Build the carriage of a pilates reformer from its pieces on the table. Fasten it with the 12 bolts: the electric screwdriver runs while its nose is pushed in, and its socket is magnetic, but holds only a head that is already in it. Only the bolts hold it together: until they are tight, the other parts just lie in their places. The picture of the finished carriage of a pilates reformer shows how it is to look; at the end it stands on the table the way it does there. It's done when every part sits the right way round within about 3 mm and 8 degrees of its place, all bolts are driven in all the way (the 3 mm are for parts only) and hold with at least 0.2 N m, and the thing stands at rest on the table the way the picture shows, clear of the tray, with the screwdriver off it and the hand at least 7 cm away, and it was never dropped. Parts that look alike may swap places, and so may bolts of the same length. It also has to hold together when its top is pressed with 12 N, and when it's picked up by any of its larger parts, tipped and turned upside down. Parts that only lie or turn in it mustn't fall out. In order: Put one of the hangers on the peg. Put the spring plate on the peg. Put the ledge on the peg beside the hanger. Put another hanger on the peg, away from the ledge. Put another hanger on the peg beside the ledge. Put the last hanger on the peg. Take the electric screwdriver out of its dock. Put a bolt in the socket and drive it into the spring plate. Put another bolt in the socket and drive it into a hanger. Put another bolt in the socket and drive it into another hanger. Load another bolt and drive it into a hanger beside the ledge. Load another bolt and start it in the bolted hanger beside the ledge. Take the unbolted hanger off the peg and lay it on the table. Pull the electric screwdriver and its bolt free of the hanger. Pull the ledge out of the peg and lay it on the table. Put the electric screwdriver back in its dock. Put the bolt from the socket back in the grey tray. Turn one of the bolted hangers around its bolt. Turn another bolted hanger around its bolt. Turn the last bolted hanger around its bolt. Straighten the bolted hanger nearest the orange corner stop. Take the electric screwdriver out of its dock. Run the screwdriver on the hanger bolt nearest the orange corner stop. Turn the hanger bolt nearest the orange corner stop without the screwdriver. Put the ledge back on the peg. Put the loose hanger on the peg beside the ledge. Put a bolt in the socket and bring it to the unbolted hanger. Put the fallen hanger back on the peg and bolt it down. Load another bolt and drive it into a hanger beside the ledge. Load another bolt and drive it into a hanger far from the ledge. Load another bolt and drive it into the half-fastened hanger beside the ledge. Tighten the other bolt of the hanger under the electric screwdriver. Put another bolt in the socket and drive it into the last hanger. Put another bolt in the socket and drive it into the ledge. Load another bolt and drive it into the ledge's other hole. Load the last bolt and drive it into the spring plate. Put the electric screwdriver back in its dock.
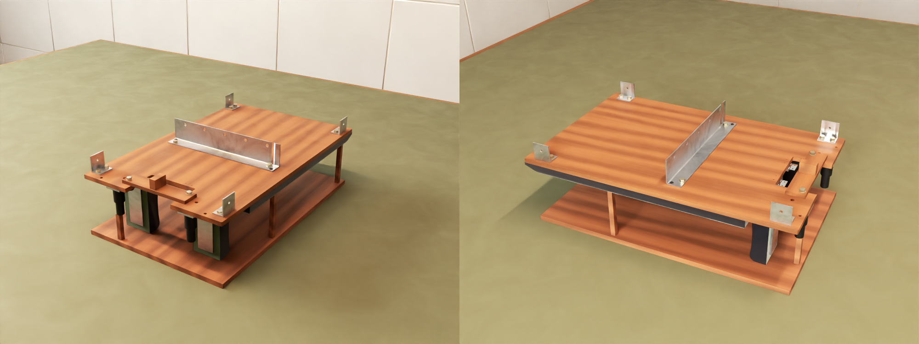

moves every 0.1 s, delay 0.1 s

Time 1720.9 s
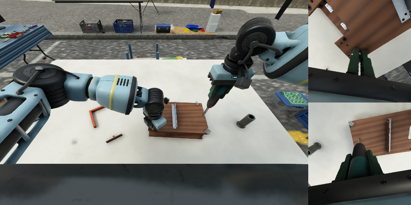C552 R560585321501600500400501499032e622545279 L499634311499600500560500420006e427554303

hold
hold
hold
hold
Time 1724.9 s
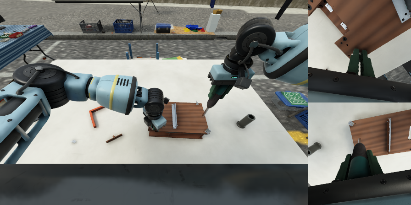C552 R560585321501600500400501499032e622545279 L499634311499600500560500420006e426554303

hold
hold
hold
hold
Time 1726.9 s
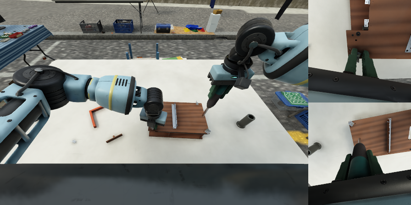C552 R560586321501600500400501499032e622545280 L498634311499600500599501483013e425555303

L498501500500472500500
L499500500500473500500
L499500499500473500500
L499500499500472500500e498500500
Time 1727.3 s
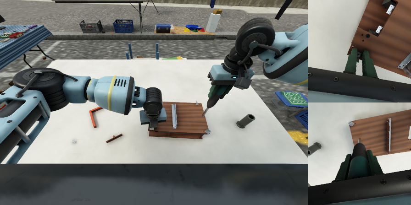C552 R560586321501600500400501499032e622545280 L498634311500600500597501524013e424557302

L499500499500472500500
L499500500500472500500
L498500500500472500500
L498500499500472500500
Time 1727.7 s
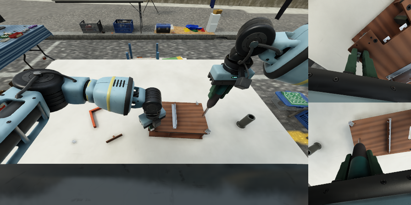C552 R560585321501600500400501499032e622545280 L497634311500600499575500566013e423558302

L499500499500472500500
L500500499500472500500
L500500499500473500500e500500500
L499500498500473500500
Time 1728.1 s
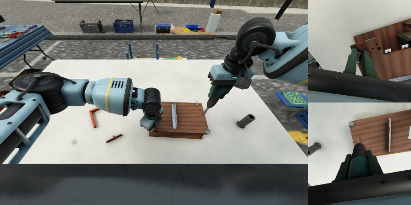C552 R560586321501600500400501499032e622545280 L497634311500600500542500591013e422560302

L499500498500472500500
L499500498500472500500
L500500499500473500500
L500500499500472500500
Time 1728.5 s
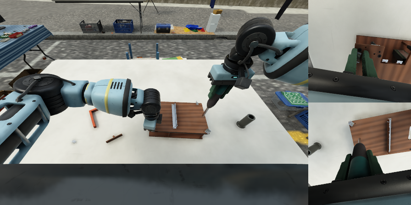C552 R560585321501600500400501499032e622545280 L496634310500600500507500600013e422561301

L500500498500472500500
L500500498500472500500e500502500
L500500499500472500500
L501499499500472500500
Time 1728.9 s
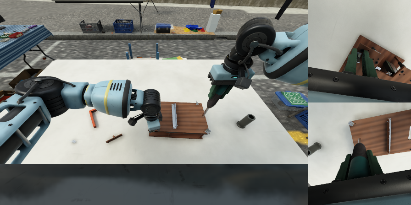C552 R560586321501600500400501499032e622545280 L497634310500600500466500594013e421563301

L501500498500472500500
L501500498500472500500
L500500499500472500500e500503499
L500500499500473500500
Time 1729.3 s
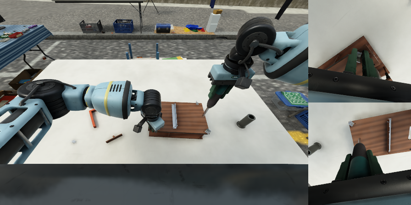C552 R560585321501600500400501499032e622545279 L497634309500600500427500568013e421565300

L501500499500473500500
L501500499500472500500
L502500500500472500500
L501500499500472500500e501503499
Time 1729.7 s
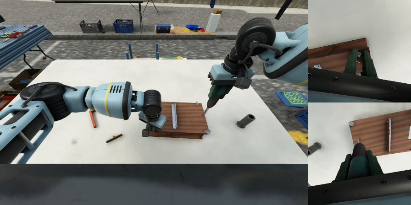C552 R560585321501600500400501499032e622545279 L497634309500600500406500533013e421568300

L502500500500472500500
L502499500500473500500
L501500500500472500500
L501500500500472500500
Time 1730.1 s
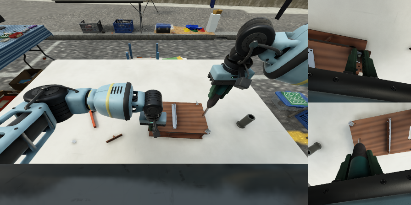C552 R560586321501600500400501499032e622545280 L498634309500600500400500492013e422570299

L501501500500472499500
L501500500500473500500e500503499
L501500500500473500500
L502499501500474500500
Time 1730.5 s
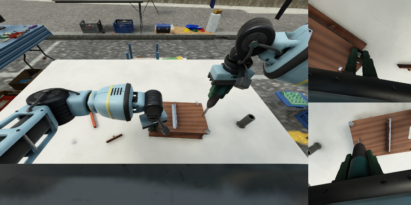C552 R560586321501600500400501499032e622545280 L498634309500600500412500453013e422572298

L501500500500478500500
L500500500500483500500
L500500499500488500500
L500500500500493500500
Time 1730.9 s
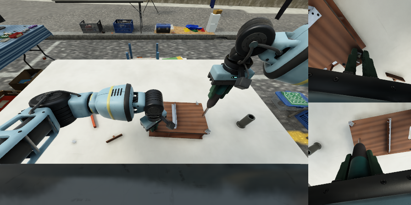C552 R560586321501600500400501499032e622545280 L498634309500600500425500434013e422574298

hold
hold
hold
hold
hold
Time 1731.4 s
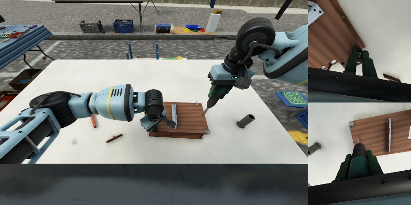C552 R560586321501600500400501499032e622545280 L498634309500600500426500433013e422574298

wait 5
L500500500500500500487
hold
hold
hold
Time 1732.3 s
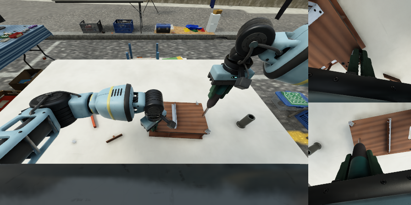C552 R560586321501600500400501499032e622545280 L498634309500600500426500433006e422574298

hold
L500500500500504500500
L500500500500509500500
L500500500500513500500e500494502
L500500500500517500500
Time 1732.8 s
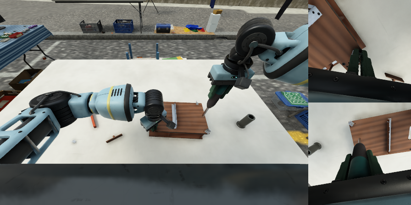C552 R560586321501600500400501499032e622545280 L498634309500600500420500440006e422573298

L499500499501522500500
L499500499501526500500
L499500500500528500500
L499500500499528500500
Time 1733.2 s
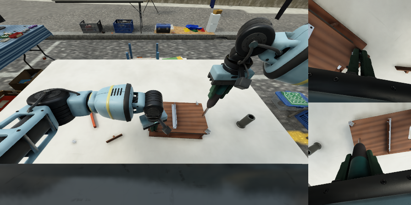C552 R560586321501600500400501499032e622545280 L498634309500600500403500475006e422571299

L499500500500528500500e499492503
L499499500500527500500
L499499500500527500500
L499499500500528499500
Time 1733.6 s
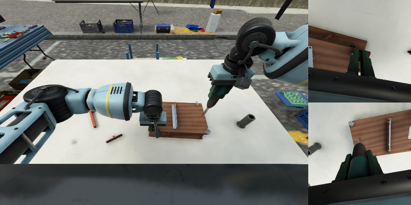C552 R560585321501600500400501499032e622545280 L497634309500600500401500511006e422568299

L499499501500528499500
L499500501500528500500
L499500501500528500500e501492502
L499500501501527500500
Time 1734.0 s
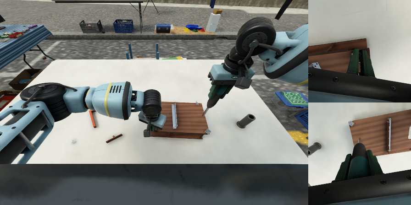C552 R560585321501600500400501499032e622545279 L497634309500600499417501555006e421566300

L499500501501527500500
L500500501500528500500
L500500501500528500500
L500500501500528500500
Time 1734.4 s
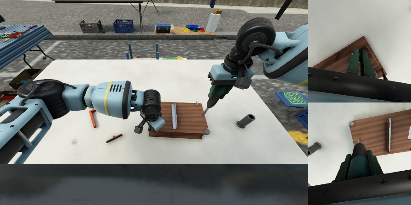C552 R560585321501600500400501499032e622545280 L497634309500600499446501584006e421564300

L500499501500528500500
L500499502500528500500e501492502
L500499502500528499500
L500499502500527499500
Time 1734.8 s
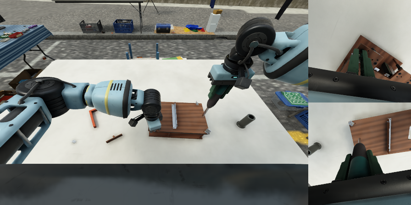C552 R560585321501600500400501499032e622545279 L496634310500600499480501598006e422562301

L501499502501527500500
L501499501501528500500
L501499502500528500500
L501499502500528500500e502494501
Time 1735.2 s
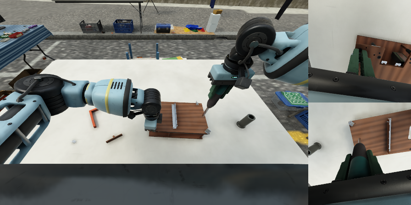C552 R560585321501600500400501499032e622545280 L496634310500600499521501598006e422561301

L501499501501528499500
L501500501501528499500
L502500501500528500500
L502499501500528500500
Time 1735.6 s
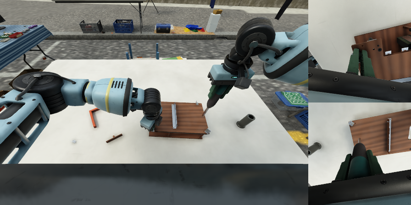C552 R560586321501600500400501499032e622545280 L497634311500600499559501581006e423559302

L502499501500527500500e502494502
L502499501500527499500
L502499501500528499500
L502499501500528499500
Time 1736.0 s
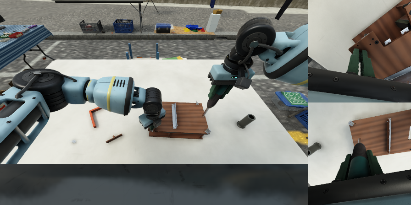C552 R560585321501600500400501499032e622545279 L497634311499600499589501546006e424557302

L502499501500528500500
L502499501500528500500e503494501
L502499500501527499500
L502499500501527499500
